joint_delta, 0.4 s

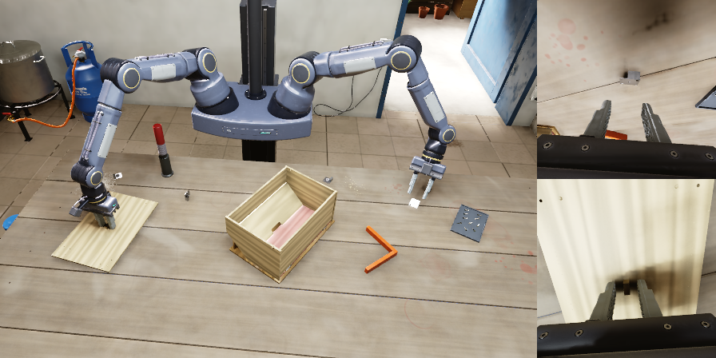R joints 22 66 -14 61 -8 45 -10, 552 -439 29, 0 0 -100, -20 -98 0, 30. L joints 63 50 -13 76 46 50 -130, 330 621 61, 45 -22 -86, 44 90 0, 42. Torso joints 590. Base. Camera 1379 173 1033, -74 -6 -67, -9 100 1

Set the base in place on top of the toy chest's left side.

R505503504494502503496470 B500500500
